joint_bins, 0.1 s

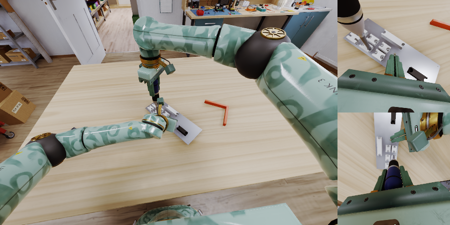R joints 108 3 -97 62 132 -105 35, 579 3 179, 1 0 -100, -84 55 -1, 33. L joints 67 17 -86 104 40 -81 -92, 523 -50 40, 62 -33 -71, -47 -88 0, 2. Torso joints 251. Base. Camera 179 -9 519, 62 -8 -78, -12 -99 0

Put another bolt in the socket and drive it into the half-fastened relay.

129 129 128 129 129 128 129 53 128 128 128 128 128 128 128 0 128 128 128 128
